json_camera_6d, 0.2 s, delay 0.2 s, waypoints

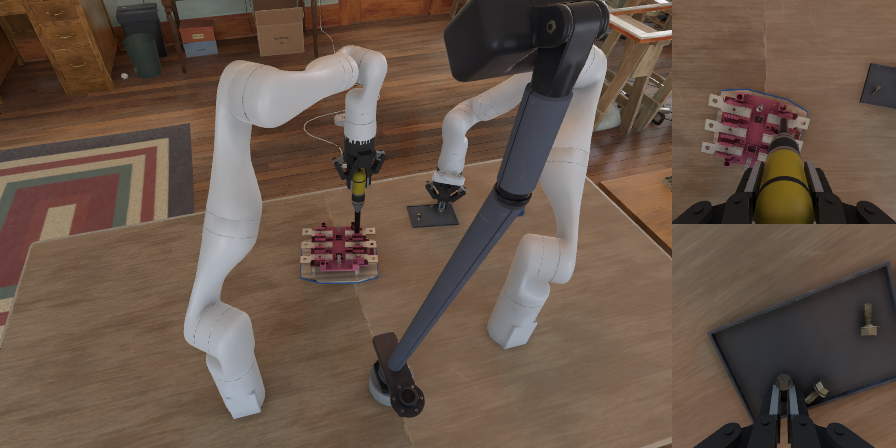R 342 -68 1411, 1 70 71, -96 -19 20, 5. L 59 -113 1134, 1 70 72, 97 -19 17, 35. Camera 989, -1 -70 -71
{"right": {"position": [0.342, -0.068, 1.411], "rotation": [-0.278, 0.685, -0.674, -0.961, -0.189, 0.204], "gripper": 0.005}, "left": {"position": [0.059, -0.113, 1.134], "rotation": [-0.251, -0.690, 0.679, 0.968, -0.189, 0.165], "gripper": 0.035}}

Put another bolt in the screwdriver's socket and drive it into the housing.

{"right": {"position": [0.326, -0.081, 1.370], "rotation": [-0.345, 0.600, -0.722, -0.933, -0.300, 0.197], "gripper": 0.004}, "left": {"position": [0.059, -0.106, 1.140], "rotation": [-0.255, -0.683, 0.684, 0.967, -0.189, 0.171], "gripper": 0.000}}
